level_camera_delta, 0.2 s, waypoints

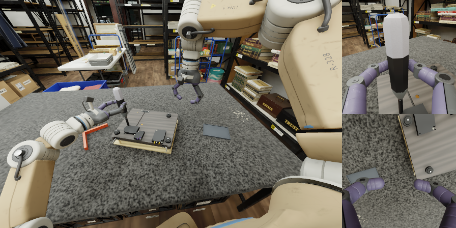R 67 282 434, -3 100 -1, -85 -1 52, 44, tips 0 -30 130, 0 30 130. L -235 296 441, 45 10 89, 89 0 -45, 25, tips 0 20 145, 0 -22 146. Base. Head -28 39. Camera 1272, 0 63 77, 100 0 0

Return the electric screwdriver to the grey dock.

R500500500500500500499i500500500 L499495500499500500485t500469483i500543475
